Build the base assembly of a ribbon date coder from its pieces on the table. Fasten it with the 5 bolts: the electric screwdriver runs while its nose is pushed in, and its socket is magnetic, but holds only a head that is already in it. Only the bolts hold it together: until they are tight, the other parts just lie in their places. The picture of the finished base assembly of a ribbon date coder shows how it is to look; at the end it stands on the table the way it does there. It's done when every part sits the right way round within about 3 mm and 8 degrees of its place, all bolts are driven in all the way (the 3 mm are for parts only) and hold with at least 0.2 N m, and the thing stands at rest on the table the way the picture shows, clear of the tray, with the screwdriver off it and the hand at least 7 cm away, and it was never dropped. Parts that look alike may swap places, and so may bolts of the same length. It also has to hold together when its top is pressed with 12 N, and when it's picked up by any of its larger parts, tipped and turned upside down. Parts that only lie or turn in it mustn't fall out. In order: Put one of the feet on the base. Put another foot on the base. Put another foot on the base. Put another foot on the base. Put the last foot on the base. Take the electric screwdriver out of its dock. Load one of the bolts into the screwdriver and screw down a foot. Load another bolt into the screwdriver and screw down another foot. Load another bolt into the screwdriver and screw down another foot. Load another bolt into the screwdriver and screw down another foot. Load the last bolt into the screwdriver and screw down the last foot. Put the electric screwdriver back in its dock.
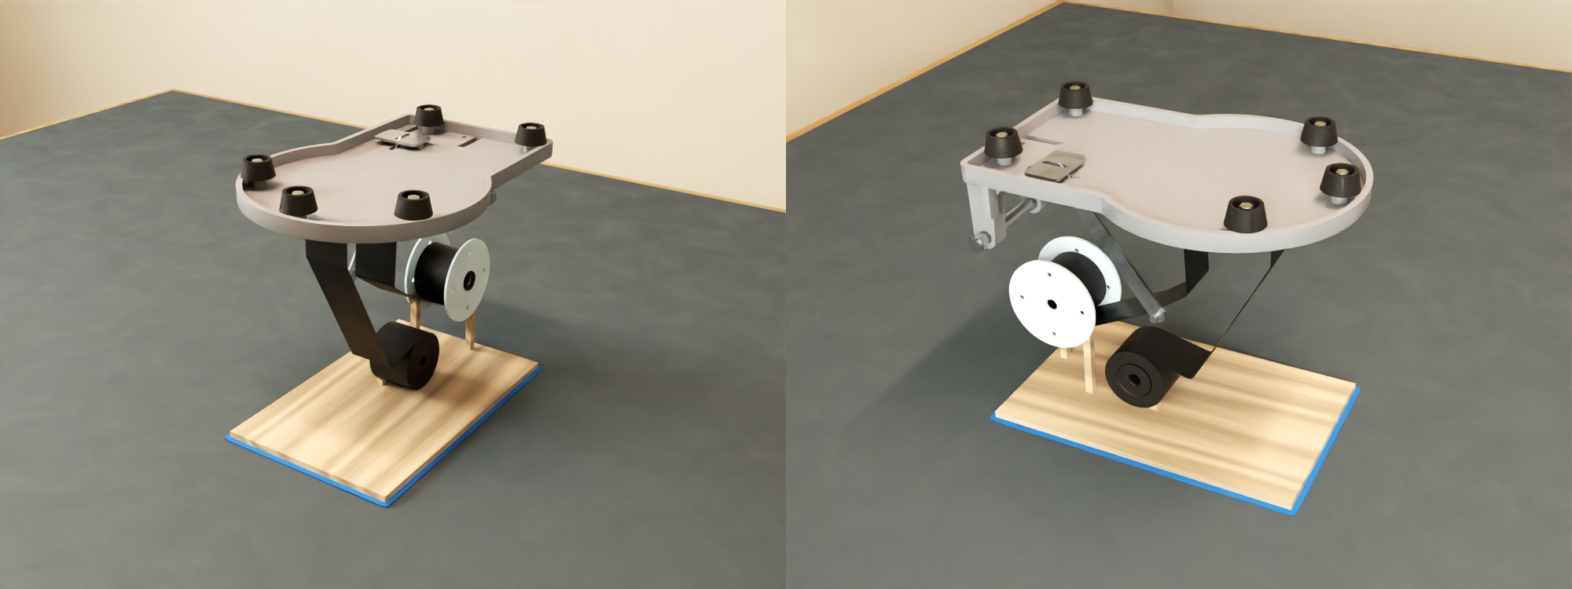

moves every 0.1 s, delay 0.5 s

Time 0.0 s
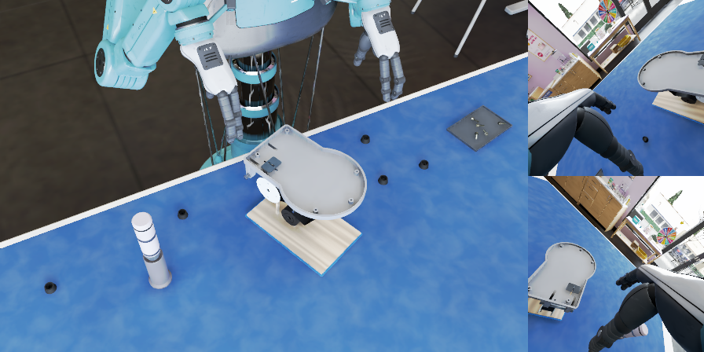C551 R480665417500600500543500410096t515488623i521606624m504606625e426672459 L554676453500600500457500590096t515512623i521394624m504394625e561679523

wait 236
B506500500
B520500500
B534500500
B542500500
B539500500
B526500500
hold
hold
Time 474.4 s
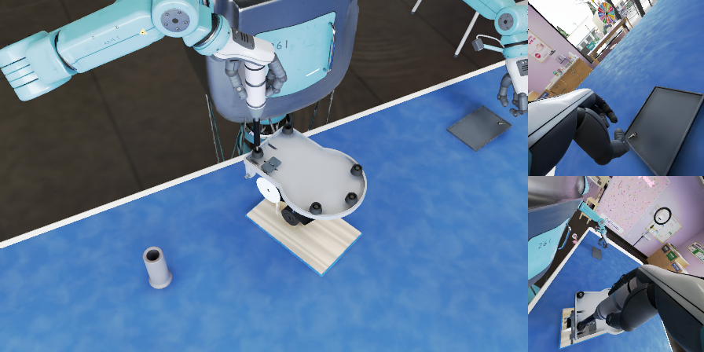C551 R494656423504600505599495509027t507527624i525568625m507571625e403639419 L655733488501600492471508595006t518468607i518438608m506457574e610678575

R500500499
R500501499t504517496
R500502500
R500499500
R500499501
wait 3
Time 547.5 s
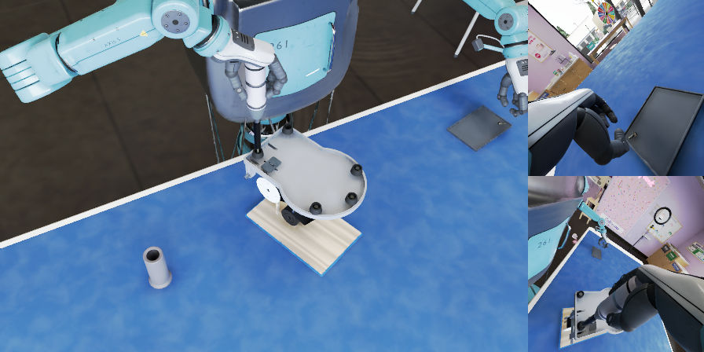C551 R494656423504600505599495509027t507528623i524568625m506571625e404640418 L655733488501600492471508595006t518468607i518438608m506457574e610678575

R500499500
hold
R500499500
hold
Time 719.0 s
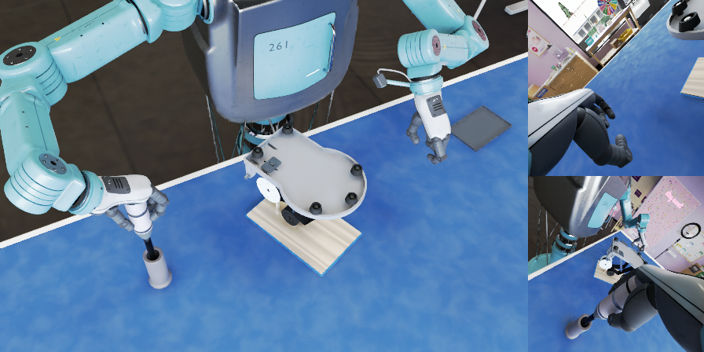C551 R443688377501600507590496543026t505529623i525569625m507570625e398650425 L584711433500600500457500590021t517478606i517428608m507457574e617692506

R500507501
hold
hold
hold
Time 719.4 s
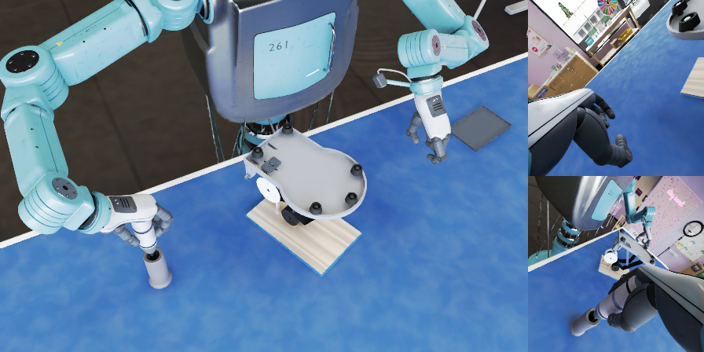C551 R443702377501600507590496543026t505529623i525569625m507570625e397653425 L584711433500600500457500590021t517478606i517428608m507457574e617692506

hold
R501499500
R501500500
R501502500
R501504500
R500505500
R500506500
R500505500
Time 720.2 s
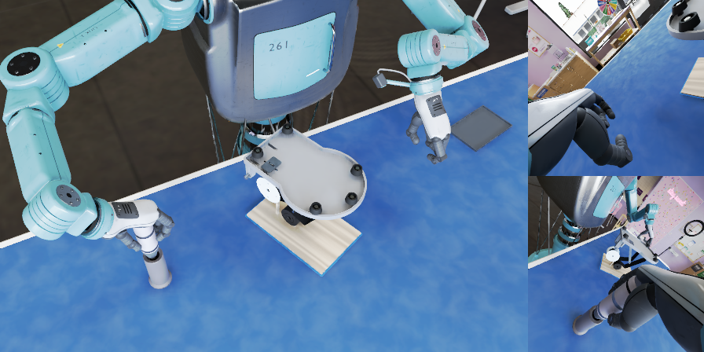C551 R443705378501600507590496543026t505529623i525569625m507570625e398653425 L584711433500600500457500590021t517478606i517428608m507457574e617692506

R500504500
R500504500
R500499500
hold
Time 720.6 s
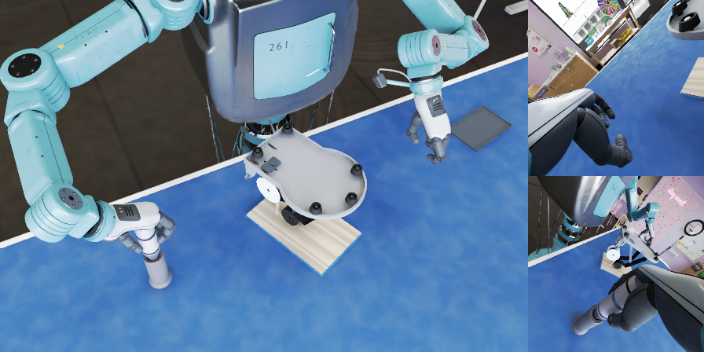C551 R444707377501600507590496543026t505529623i525569625m507570625e398654425 L584711433500600500457500590021t517478606i517428608m507457574e617692506

hold
hold
hold
hold
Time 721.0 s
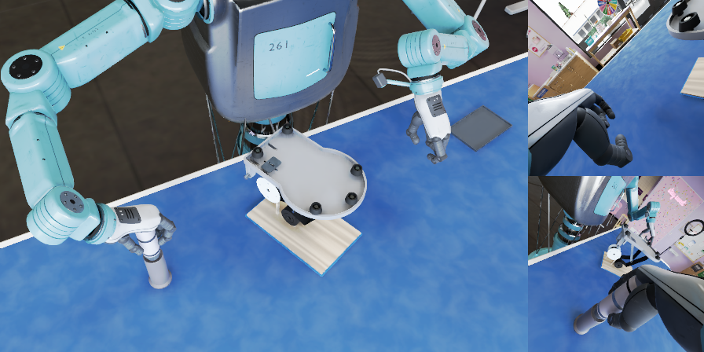C551 R444709378501600507590496543026t505529623i525569625m507570625e398655425 L584710433500600500457500590021t517478606i517428608m507457574e617692506

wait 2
R500500500t504514496i498493498m500494498
Rt502506499i499497500m500497500
Rt500499500i500501500m500501500
Rt500499500m500501500
Rt500498500i500502500m500502500
Rt500498500i500502500m500502500
Rt501495500i500504500m500505500
Rt505488501i500509500m500509500
